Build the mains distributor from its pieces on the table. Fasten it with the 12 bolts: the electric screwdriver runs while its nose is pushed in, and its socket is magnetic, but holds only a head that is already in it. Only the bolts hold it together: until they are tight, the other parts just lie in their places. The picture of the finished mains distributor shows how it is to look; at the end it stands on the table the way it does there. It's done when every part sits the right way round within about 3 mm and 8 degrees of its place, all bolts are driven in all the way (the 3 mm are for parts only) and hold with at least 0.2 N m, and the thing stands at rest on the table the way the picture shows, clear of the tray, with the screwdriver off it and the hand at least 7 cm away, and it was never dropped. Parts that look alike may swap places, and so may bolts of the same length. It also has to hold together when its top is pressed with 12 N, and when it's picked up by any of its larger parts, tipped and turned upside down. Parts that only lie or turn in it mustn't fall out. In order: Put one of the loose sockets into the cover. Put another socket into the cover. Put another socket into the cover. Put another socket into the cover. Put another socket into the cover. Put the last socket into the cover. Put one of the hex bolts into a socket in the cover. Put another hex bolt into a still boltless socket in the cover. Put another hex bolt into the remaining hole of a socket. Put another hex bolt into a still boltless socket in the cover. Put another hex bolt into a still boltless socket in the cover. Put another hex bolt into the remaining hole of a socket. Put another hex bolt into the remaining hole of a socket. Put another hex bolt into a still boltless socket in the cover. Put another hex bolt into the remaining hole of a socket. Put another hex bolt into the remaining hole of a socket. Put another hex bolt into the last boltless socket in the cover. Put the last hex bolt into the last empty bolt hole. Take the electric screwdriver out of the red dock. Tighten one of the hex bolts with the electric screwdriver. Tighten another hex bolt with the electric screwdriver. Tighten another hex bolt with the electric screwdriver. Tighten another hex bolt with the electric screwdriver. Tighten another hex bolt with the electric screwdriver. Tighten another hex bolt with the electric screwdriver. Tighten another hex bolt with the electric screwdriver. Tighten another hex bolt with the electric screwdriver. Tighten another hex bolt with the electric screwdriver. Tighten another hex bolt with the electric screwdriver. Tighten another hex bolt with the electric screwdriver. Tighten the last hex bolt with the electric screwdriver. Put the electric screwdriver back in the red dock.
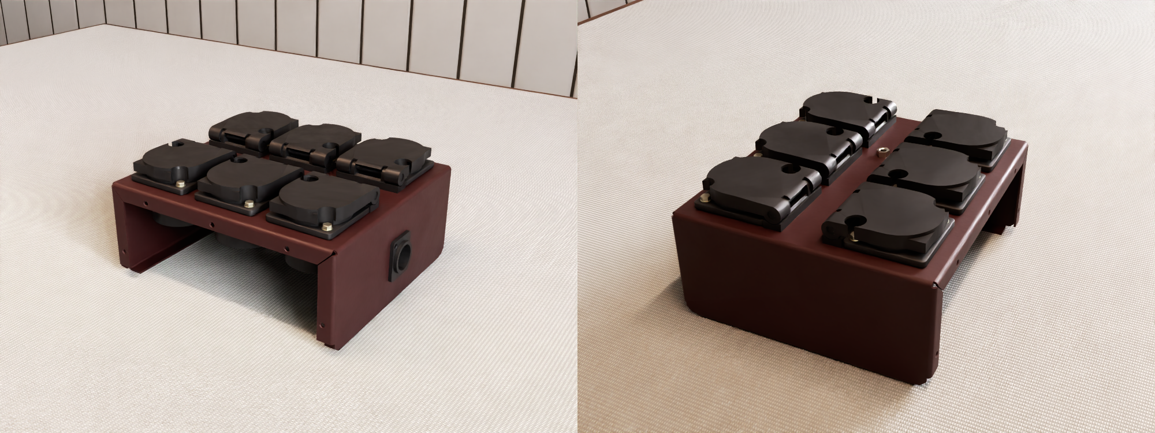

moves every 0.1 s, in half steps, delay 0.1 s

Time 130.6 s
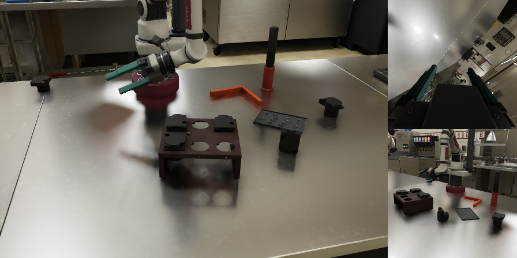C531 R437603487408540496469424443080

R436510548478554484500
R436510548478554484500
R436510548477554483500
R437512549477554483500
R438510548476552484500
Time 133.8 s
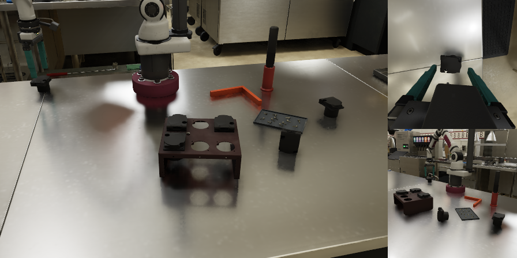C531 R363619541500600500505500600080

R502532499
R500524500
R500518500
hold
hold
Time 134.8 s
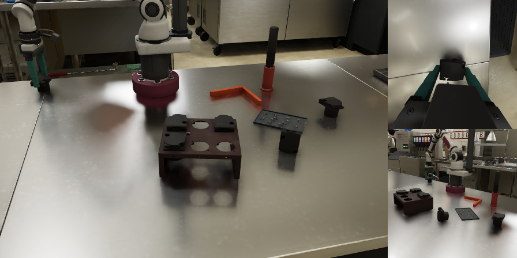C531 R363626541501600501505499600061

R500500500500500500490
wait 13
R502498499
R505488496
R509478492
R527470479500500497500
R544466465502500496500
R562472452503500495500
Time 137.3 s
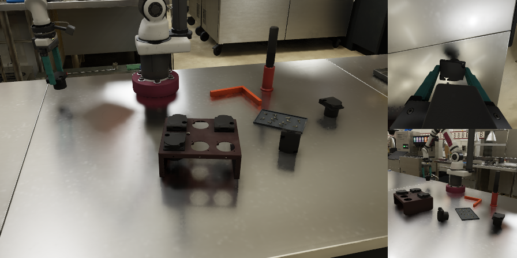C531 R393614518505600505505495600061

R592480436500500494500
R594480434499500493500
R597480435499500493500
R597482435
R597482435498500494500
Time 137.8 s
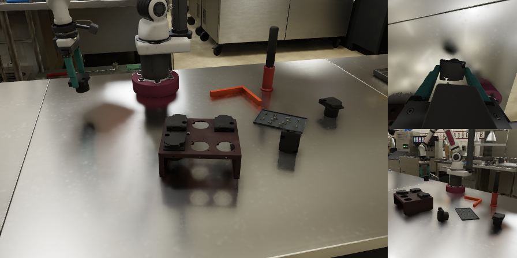C531 R418608501507600506504494600061

R598482436
R598482436498500494500
R598482439
R596482440496500495500
R595482441493500495500
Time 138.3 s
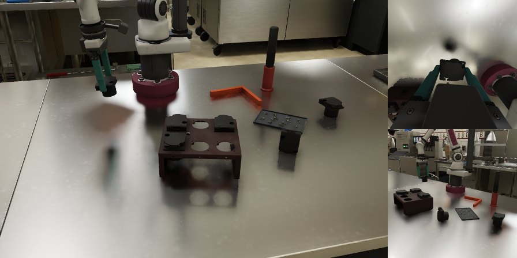C531 R440604486509600505504495600061

R595482439
R595480439493500495500
R592480438
R594478440493500495500
R596480440492500497500
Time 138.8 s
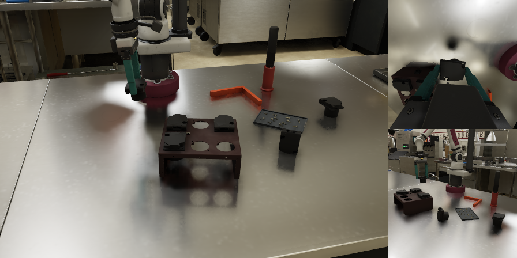C531 R467598468510600500504500600061

R599482440492500497500
R601488439492500497500
R598492439490500498500
R593500443490500498500
R586508447490500498500
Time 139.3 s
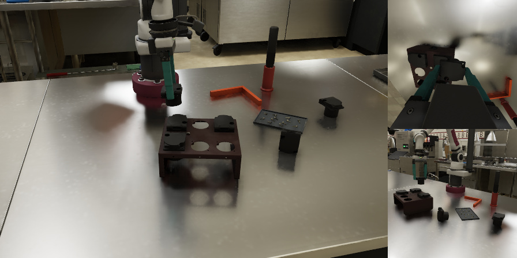C531 R490596454509599494504506600061

R570518458490500498500
R550526470492500497500
R530528482
R513526491
R505518496
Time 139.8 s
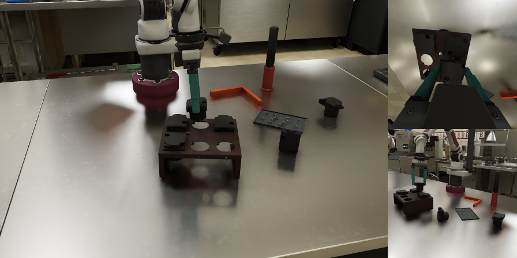C531 R502603447511599489504511599061

hold
hold
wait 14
R503504500
R505512503
R507514505
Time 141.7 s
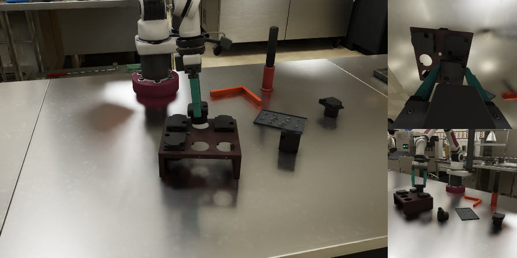C531 R503605447511599489504511599061

R505512503
R501508502
R498504504
R497504503503500503500
R500506500508500509500
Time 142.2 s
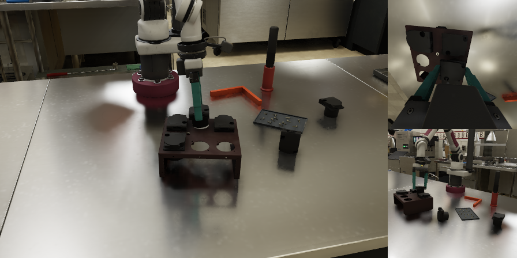C531 R503607447510599489504510599061

R503510497515500514500
R505512496516500515500
R503514497511500509500
R502518499504500505500
R502518499
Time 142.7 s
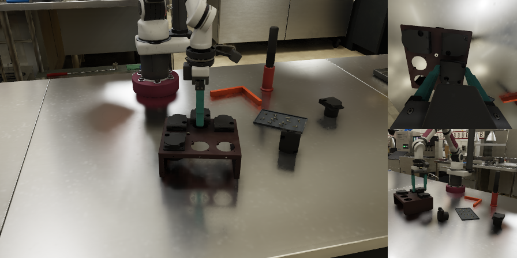C531 R504611447500600500503500600061

R500516500
R500516500
R500512500
R500508500
R500508500
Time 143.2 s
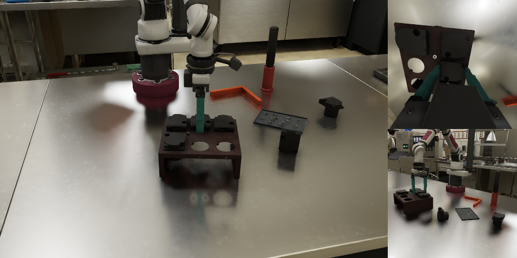C531 R504614447500600500503500600061

R500506500
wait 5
R500506500499500498514
R500506500499500498509
hold
hold
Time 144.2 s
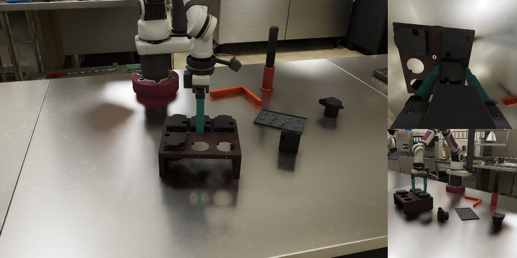C531 R504614447500600500503500600068

hold
hold
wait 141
R502496499
R500484497
R503468497498498501500
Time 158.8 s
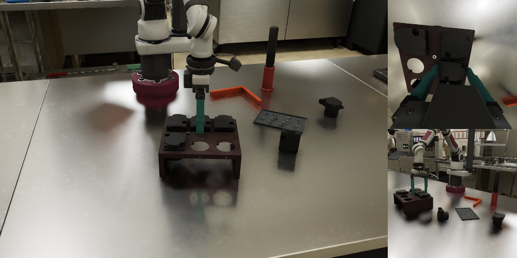C531 R504613447500600500503500600070

R507456499498494501497
R520456499500486500507
R536462498500476503500
R556474497498464504500
R573486495498454504500
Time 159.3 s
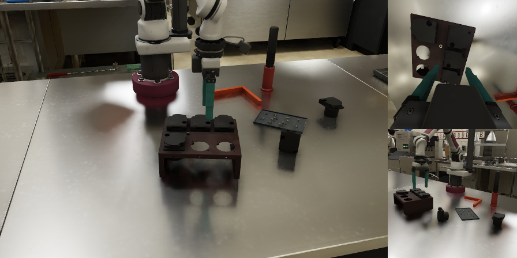C531 R511603446498600498485502599067

R584498496497446503500
R590508496497444503500
R592514497495442504500
R592516497495442504500
R594520498497444503500
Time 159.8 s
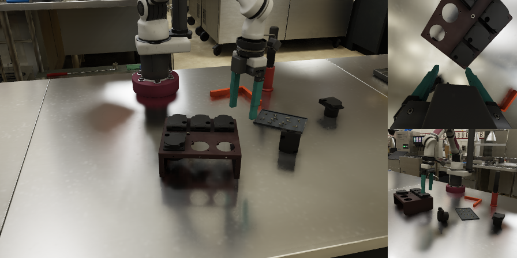C531 R537605445494600493435501576067

R594526498496444501500
R591530501496444501500
R586534502497446503500
R575532501496454501500
R561528503497462500500
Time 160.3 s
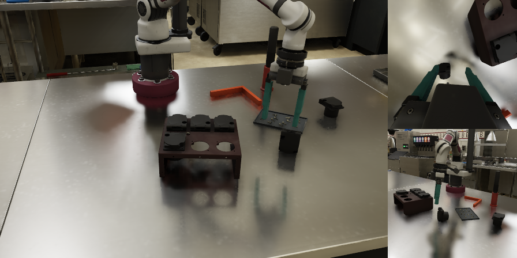C531 R559613445495599489408500538067

R539520503497476500500
R518510500499490498500
hold
hold
hold
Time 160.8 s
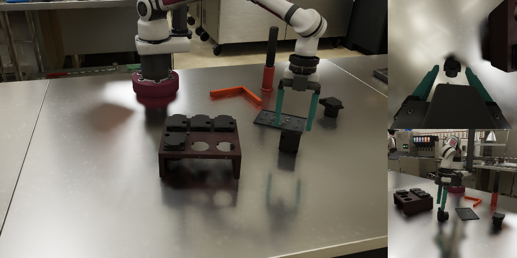C531 R562615445496599488405500531067

hold
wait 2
R500504500
R500516500
R500526500
R498528501
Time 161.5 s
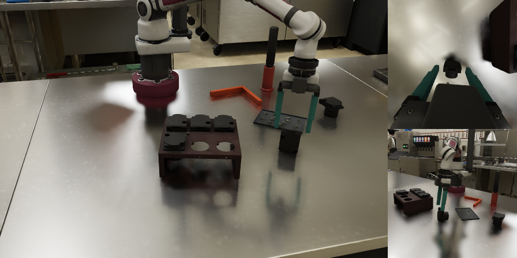C531 R562617445496599488405500531067

R498532501503500500492
R499540498
R497542497
R499532498
R500518500
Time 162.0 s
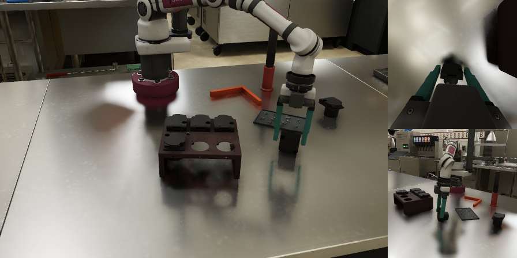C531 R562627445496599489405500531059

R500506500
hold
hold
R502500499500500500460
R502500499500500500460
R500500500500500500460
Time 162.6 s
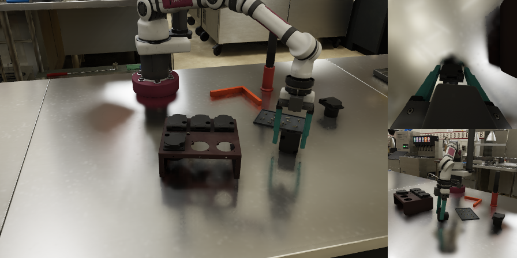C531 R562628445496599489405500531059

R498500501500500500460
R500500500500500500490
R500500500500500500490
R500500500500500500490
hold
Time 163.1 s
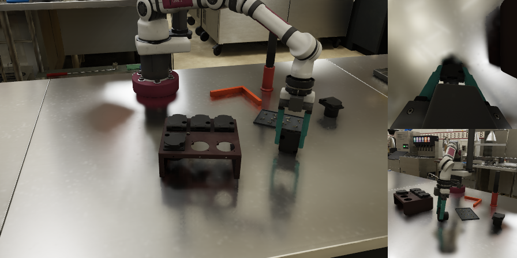C531 R562628445496599489405500531050

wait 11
R500492500
R497482503
R492478507500504500500
R486478512500508500500
R477482520498514501500
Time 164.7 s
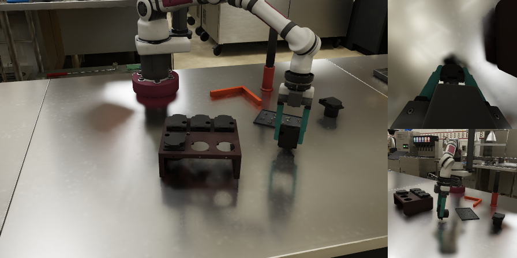C531 R560623447496599488406500535050

R468490528498518501500
R464498531501520502500
R461502534501522502500
R467510529501518502500
R474516522500514500500
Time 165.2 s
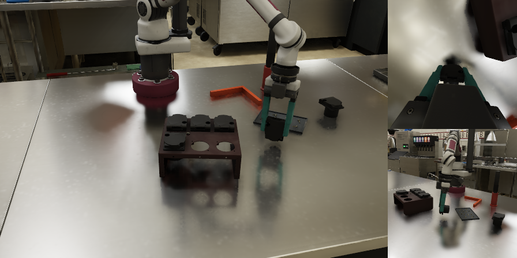C531 R552624454494599489413501549050

R483518514500510500500
R492518509
R498514504
R500510500
R500504500
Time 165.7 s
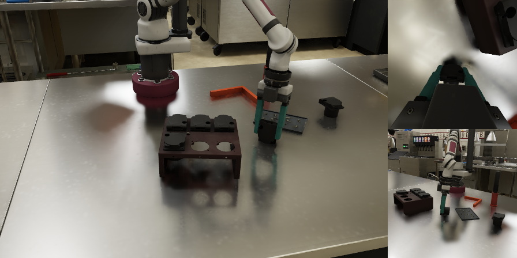C531 R550628456494599489415500553050

hold
hold
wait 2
R500502500501500502514
hold
R500502500500500500500
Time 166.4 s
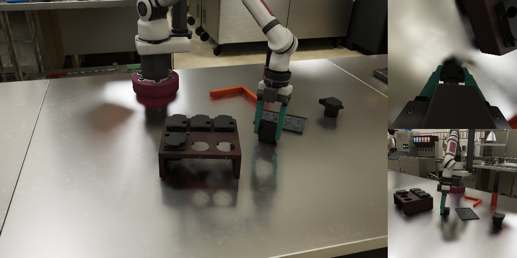C531 R550628456493599490415500553050

hold
hold
hold
hold
hold
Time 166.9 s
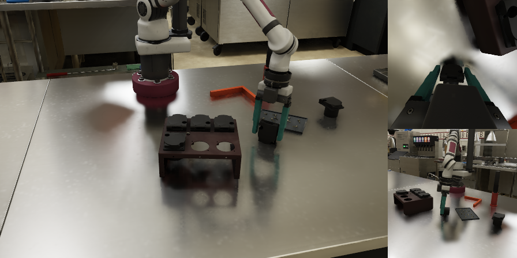C531 R550628456494599489415500553064

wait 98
R500488500
R500474500
R502462499502500499500
R502458499504500499503
R499464498512500495500
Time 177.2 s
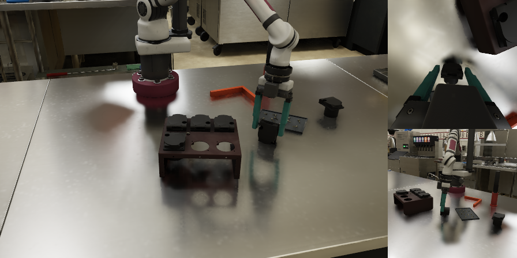C531 R550622456494599490415501553064

R495476497521502490500
R492488494531502484500
R492498491540500479500
R494504487541500475500
R495504488542500472500
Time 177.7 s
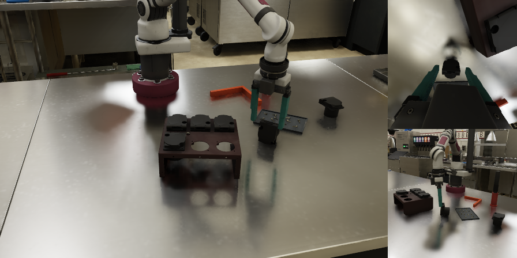C531 R548618455507599516415498553067

R496502490537500473500
R495502488531500478500
R495502491525500483500
R496502495518500487500
R497502497511500491500
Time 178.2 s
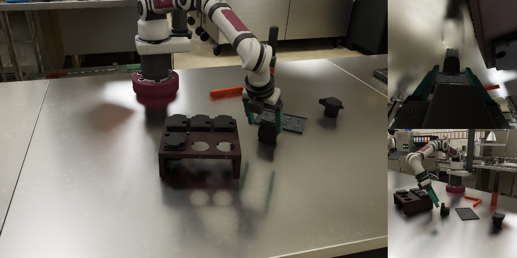C531 R547618452526586543415499553067

R499502498
hold
hold
hold
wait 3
R505510506
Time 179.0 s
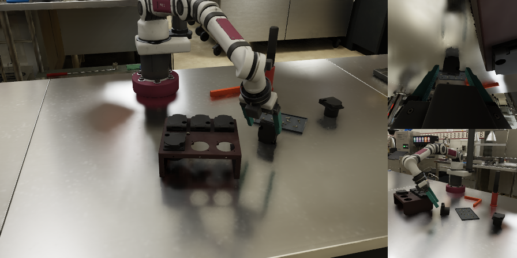C531 R546618452529584546415500553067

R512522514501500502492
R514530519
R513534518
R510528515
R506518510
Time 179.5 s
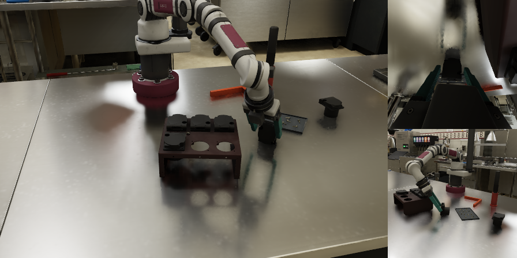C531 R550626456528584546415499553059

R504510505
R503504503
R501500502
R500498500500500500460
R500500500500500500460
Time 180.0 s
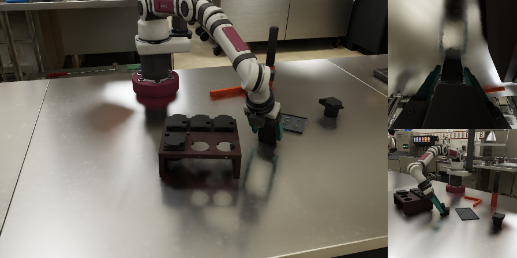C531 R550627457528584546415499553053

R500500500500500500460
R500500500500500500490
R500500500500500500490
R500500500500500500490
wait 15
R500498500
R497488497497500500500
R495474494493498501500
R491462484484496506500
